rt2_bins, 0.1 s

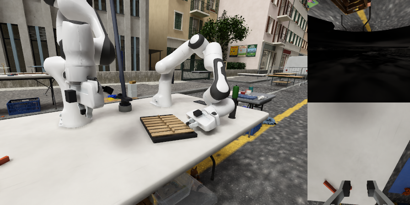R 482 -402 190, 0 0 -100, 99 17 0, 30. L 537 107 39, -35 -87 -35, 93 -37 -2, 14. Camera 1008 -524 355, -76 61 -25, 62 78 2

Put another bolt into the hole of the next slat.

0 128 128 128 128 128 128 160 128 129 136 128 128 128 209
